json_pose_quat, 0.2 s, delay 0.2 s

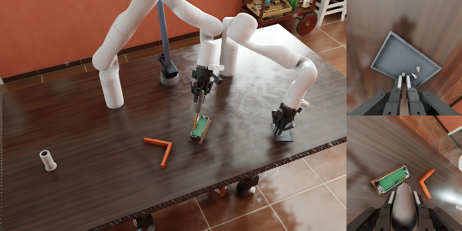R 378 11 170, 38 -33 -86, 30 -84 46, 35. L 577 317 30, 5 -26 -97, 98 21 0, 7. Camera 1359 -447 1132, -68 23 -70, 36 93 -4
{"right": {"position": [0.378, 0.011, 0.170], "rotation": [0.209, 0.945, 0.195, 0.158], "gripper": 0.035}, "left": {"position": [0.577, 0.317, 0.030], "rotation": [0.102, 0.623, 0.771, -0.083], "gripper": 0.007}}

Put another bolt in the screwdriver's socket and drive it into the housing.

{"right": {"position": [0.378, 0.011, 0.171], "rotation": [0.210, 0.945, 0.195, 0.158], "gripper": 0.026}, "left": {"position": [0.578, 0.317, 0.030], "rotation": [0.101, 0.623, 0.771, -0.083], "gripper": 0.000}}
